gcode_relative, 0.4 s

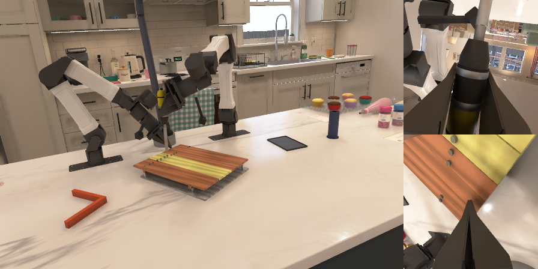R 184 -34 53, 29 59 -76, -32 -69 -66, 0. L 254 -66 199, -33 -87 -36, 93 -37 3, 32. Camera 1169 -317 412, -88 38 -30, 41 91 -7

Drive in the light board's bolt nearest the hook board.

T2 G91 G1 X4.2 Y-3.1 Z-9.3 A1.7 B1.3 C1.1 S21.7
